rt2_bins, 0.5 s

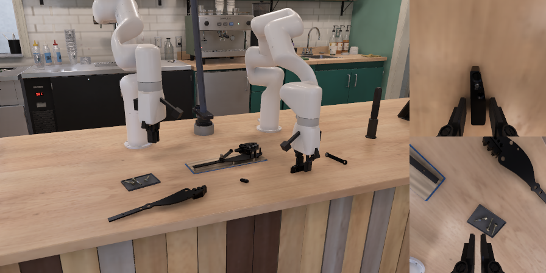R 449 -321 929, 0 0 -100, 76 -65 0, 8. L 535 210 787, 0 0 -100, -99 -15 0, 34. Camera 1464 -474 1268, -90 29 -32, 31 95 -1

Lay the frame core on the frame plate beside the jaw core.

0 128 128 128 128 128 128 229 128 128 128 128 128 128 238
